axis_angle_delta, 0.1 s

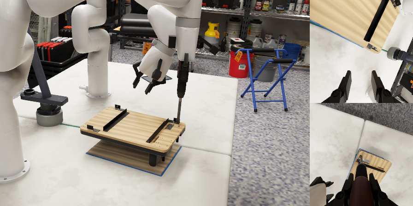R 515 -11 278, 1 -6 -100, 26 -96 6, 34. L 353 89 176, -43 -18 -88, -83 -31 47, 44. Camera 670 -1010 610, -22 89 -40, 96 26 5

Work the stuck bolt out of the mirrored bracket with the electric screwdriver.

right position: 0.1 0.0 -0.1; rotation: 0.17 0.00 -0.98 4.1; gripper: 0.0
left position: 2.2 0.0 -0.3; rotation: -0.31 0.64 0.70 15.6
